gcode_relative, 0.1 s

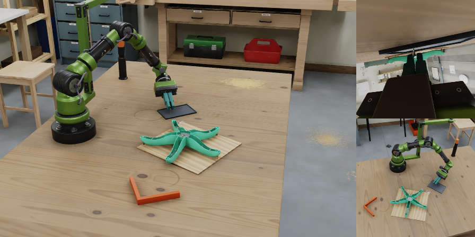R 313 285 31, 43 -75 -50, 87 50 0, 7. Camera 788 -1380 809, -23 87 -44, 97 25 -1

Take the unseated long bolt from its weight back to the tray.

G91 G1 X-1.2 Y0.3 Z-0.9 A0.0 B0.0 C0.0 S7.0
